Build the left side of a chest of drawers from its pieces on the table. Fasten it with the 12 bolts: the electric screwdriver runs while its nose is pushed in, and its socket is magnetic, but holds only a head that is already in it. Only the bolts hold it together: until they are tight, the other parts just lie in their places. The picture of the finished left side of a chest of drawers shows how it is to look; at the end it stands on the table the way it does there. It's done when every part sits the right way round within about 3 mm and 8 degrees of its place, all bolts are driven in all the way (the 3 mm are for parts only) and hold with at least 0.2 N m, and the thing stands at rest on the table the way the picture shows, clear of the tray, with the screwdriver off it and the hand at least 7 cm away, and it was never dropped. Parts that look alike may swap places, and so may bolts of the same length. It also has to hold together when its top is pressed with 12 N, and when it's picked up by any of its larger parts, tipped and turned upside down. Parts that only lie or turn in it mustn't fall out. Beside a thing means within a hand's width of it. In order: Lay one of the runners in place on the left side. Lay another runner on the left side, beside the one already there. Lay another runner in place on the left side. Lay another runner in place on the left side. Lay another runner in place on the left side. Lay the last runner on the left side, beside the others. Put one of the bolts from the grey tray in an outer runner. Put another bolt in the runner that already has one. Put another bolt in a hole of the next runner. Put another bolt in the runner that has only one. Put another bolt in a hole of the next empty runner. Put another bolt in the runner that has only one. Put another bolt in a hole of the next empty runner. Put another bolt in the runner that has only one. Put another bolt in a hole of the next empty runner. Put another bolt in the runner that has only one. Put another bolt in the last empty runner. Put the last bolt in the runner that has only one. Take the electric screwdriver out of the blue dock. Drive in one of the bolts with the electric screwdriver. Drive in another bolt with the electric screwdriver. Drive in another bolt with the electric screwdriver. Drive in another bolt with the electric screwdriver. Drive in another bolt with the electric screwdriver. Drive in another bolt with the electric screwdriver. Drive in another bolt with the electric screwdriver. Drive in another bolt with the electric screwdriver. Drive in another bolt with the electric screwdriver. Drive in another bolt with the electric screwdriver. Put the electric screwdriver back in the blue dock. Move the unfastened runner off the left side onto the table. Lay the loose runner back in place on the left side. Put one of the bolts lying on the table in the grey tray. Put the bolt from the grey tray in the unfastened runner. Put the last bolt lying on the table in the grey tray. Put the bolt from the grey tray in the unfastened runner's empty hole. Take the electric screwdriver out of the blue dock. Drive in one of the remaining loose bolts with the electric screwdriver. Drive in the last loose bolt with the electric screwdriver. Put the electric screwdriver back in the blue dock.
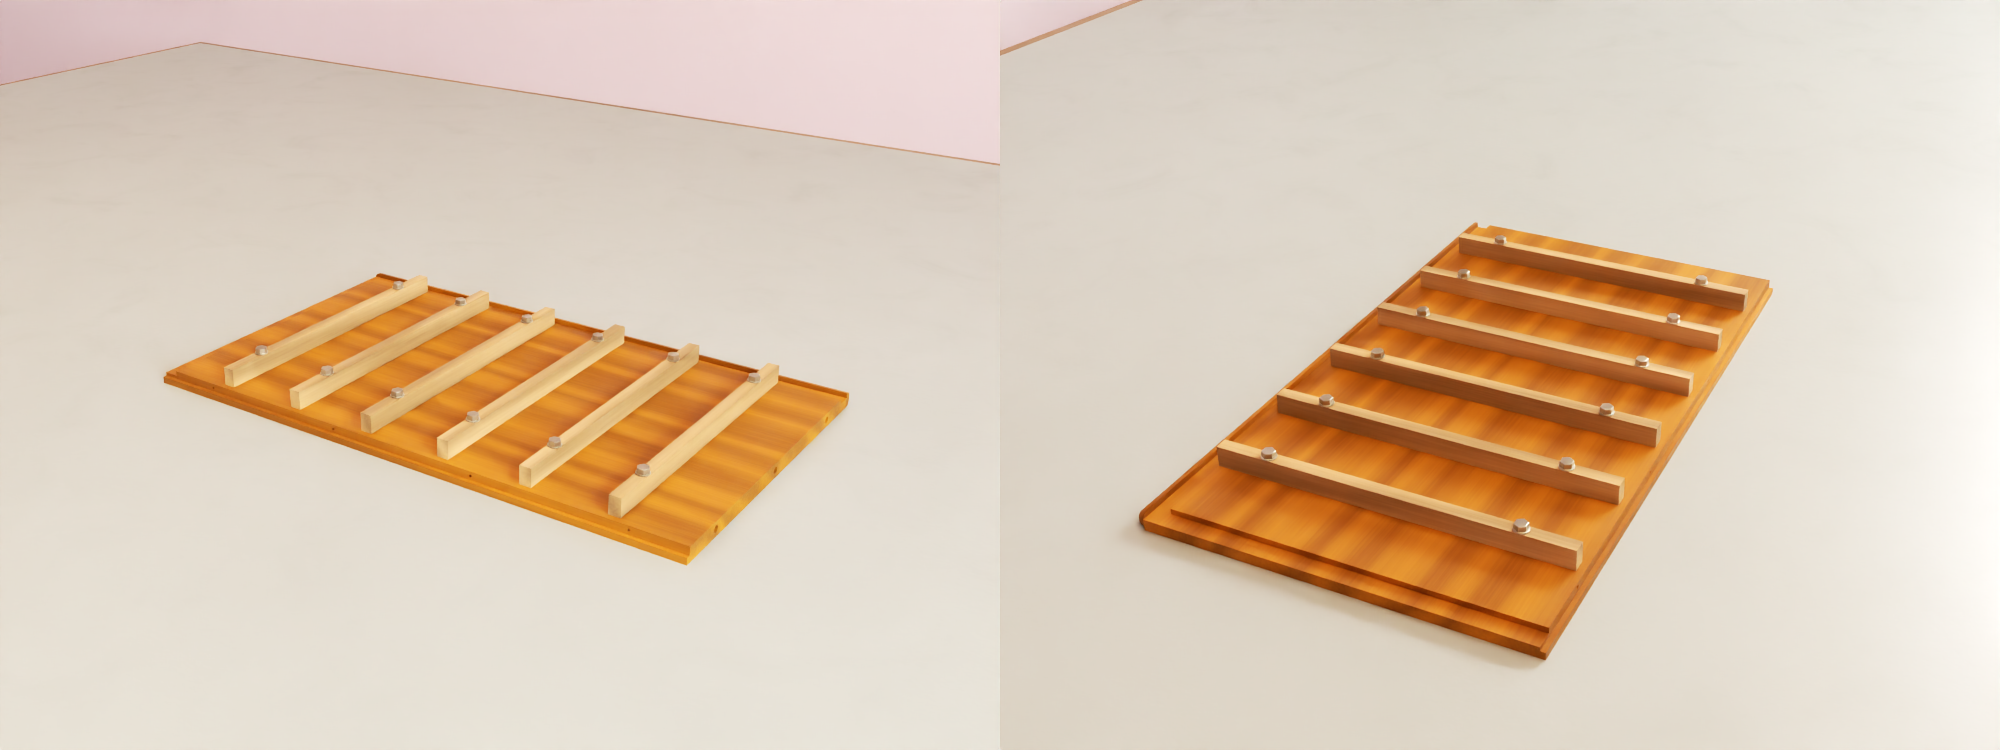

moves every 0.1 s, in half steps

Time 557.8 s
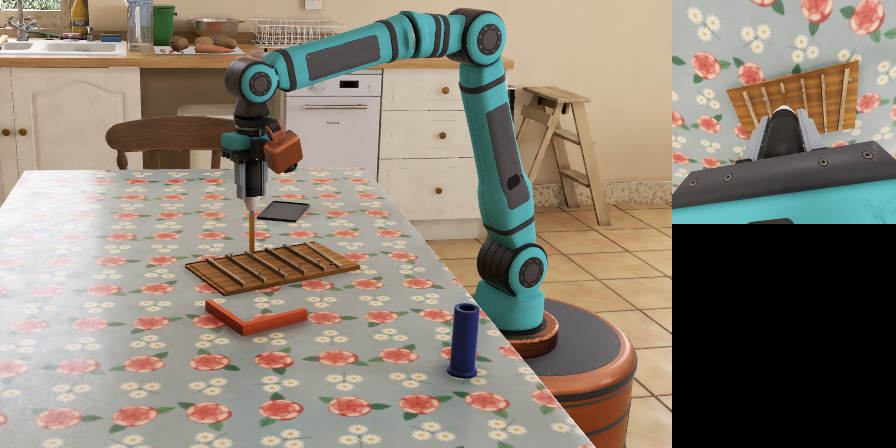C517 R462624688501600500583499556036

R500506500
hold
hold
hold
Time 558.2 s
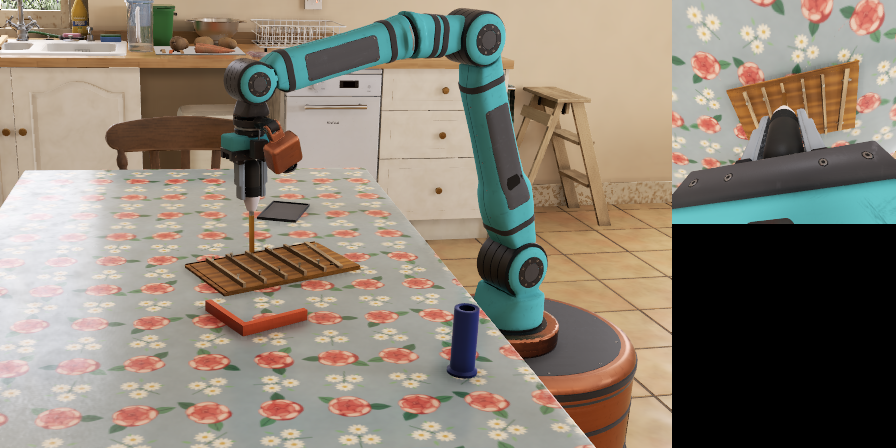C517 R462625688501600500583499556036

R503504499
hold
hold
hold
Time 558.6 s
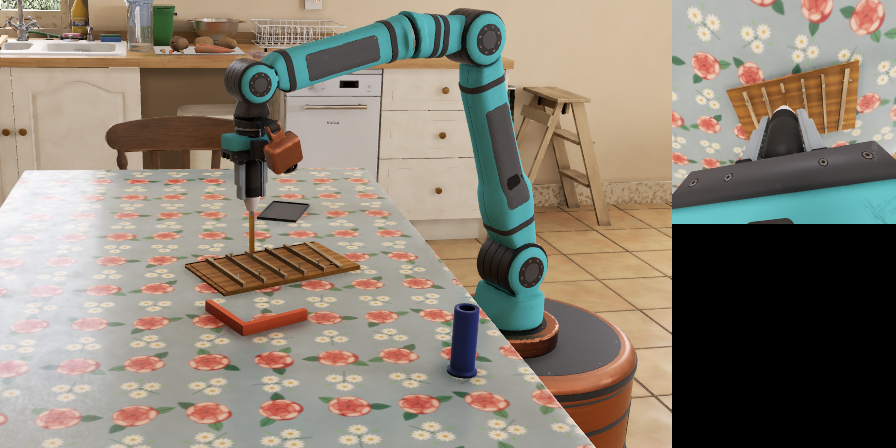C517 R462625688501600500583499556036

hold
R502506501
hold
hold
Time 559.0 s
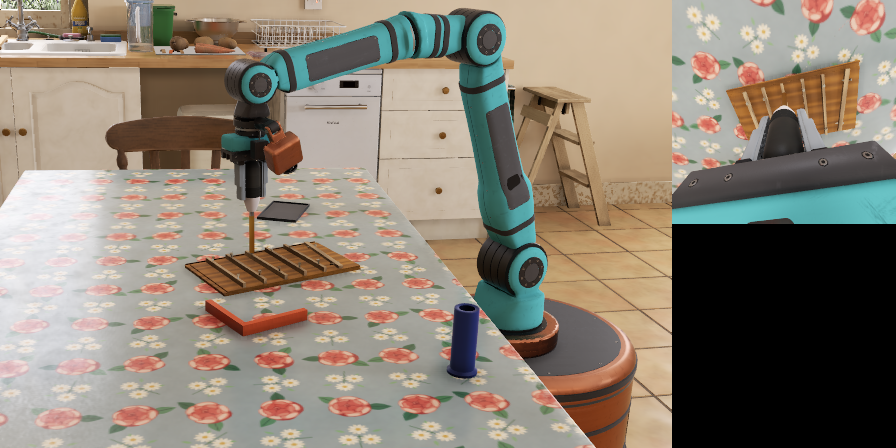C517 R462625688501600500583499556036

hold
hold
R503506499
hold
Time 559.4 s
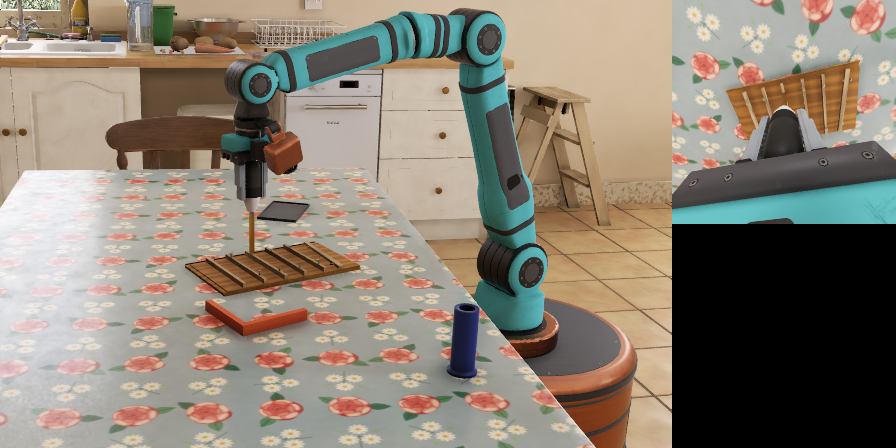C517 R462625688501600500583499556036

hold
hold
R500506500
hold
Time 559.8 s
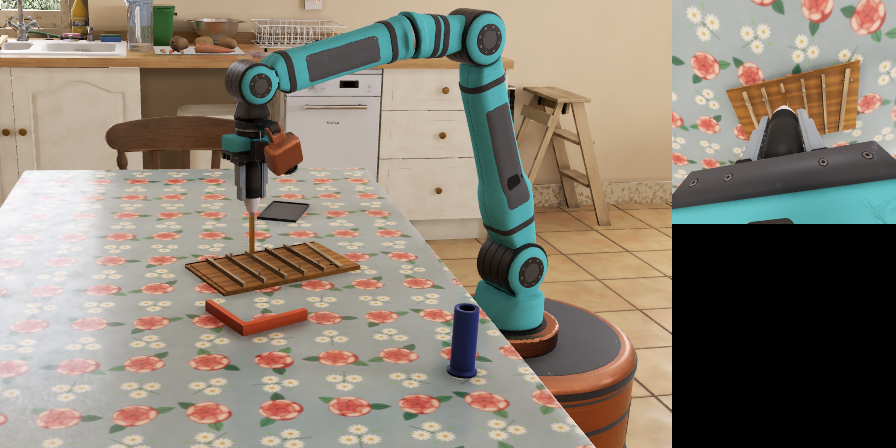C517 R462625688501600500583499556036

hold
hold
R502504501
hold
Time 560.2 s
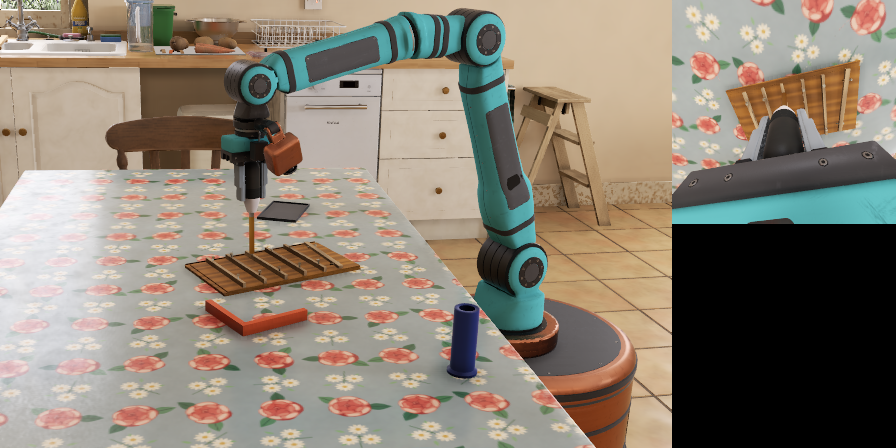C517 R462625688501600500583499556036

hold
hold
hold
R502506501
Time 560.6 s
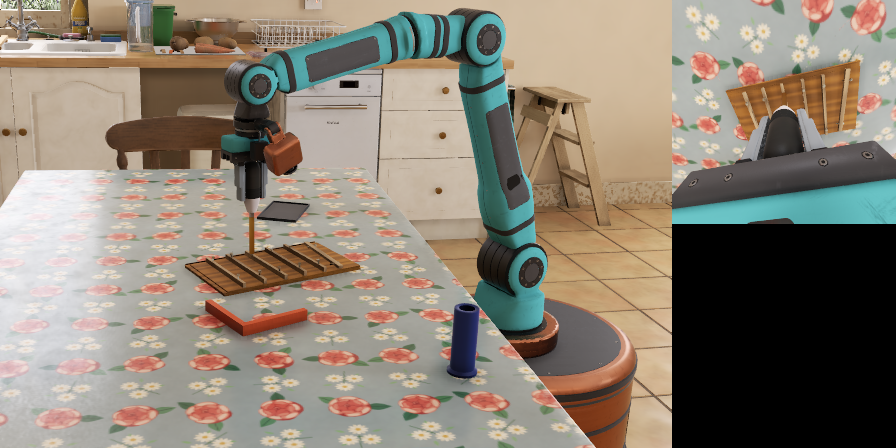C517 R462625688501600500583499556036

hold
hold
hold
hold
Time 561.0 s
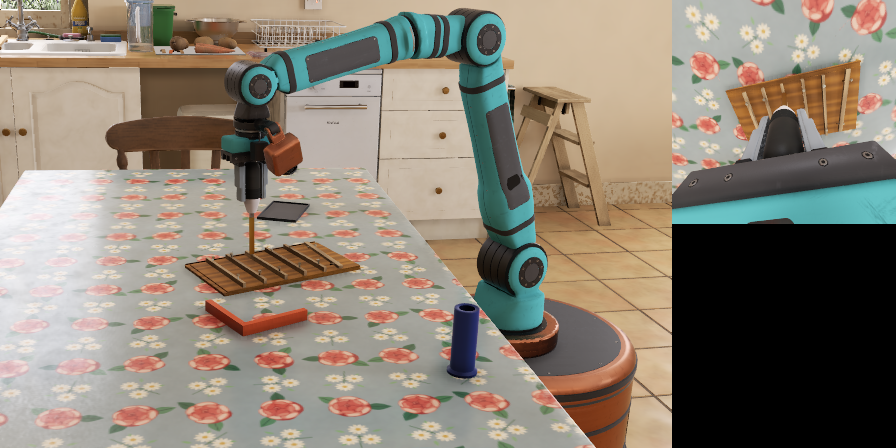C517 R462626688501600500583499556036

hold
hold
hold
hold
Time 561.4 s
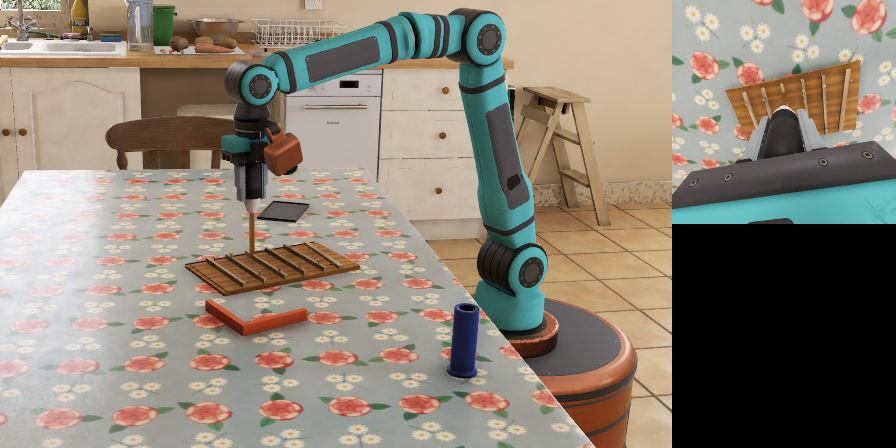C517 R462626688501600500583499556036

hold
hold
R500506500
hold
hold
